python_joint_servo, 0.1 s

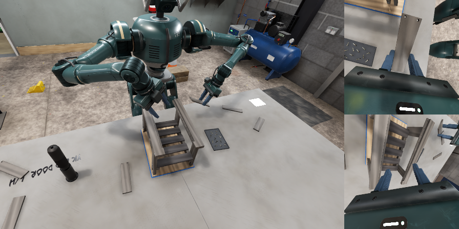R joints 81 50 -65 99 -74 87 25, 471 -156 297, 1 49 -87, -43 79 44, 58. L joints 89 72 -108 131 -88 54 -43, 320 182 135, 0 -43 -90, -99 12 -6, 37. Torso joints 393. Base. Camera 918 -358 735, -63 36 -69, 41 91 10
right.servo_j([1.410, 0.865, -1.126, 1.728, -1.298, 1.510, 0.440])
right.gripper.move(0.058)
left.servo_j([1.553, 1.256, -1.889, 2.294, -1.539, 0.944, -0.748])
left.gripper.move(0.037)
torso.move(0.393)
base.move(0.000, 0.000, 0.000)

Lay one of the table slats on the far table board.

right.servo_j([1.271, 0.941, -1.002, 1.807, -1.154, 1.353, 0.134])
left.servo_j([1.530, 1.271, -1.801, 2.255, -1.271, 0.829, -0.897])
left.gripper.move(0.031)
